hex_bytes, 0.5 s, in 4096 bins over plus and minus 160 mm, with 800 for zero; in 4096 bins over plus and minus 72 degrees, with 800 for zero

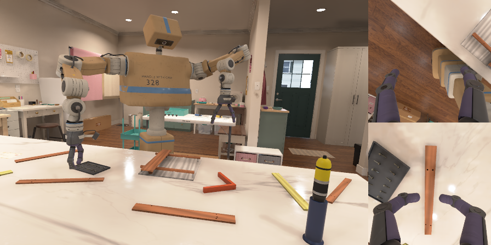R -405 321 822, 0 100 0, 15 0 -99, 36, tips 0 -26 130, 0 26 130. L 229 177 1233, 0 100 0, -90 0 -44, 126, tips 0 75 146, 0 -74 147. Base. Camera 378, 1 16 99, 100 -4 0

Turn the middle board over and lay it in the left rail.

5A5815A657FA7FF7F2B858008008008008008007FF8057FF800800800000800800800800800800800800800
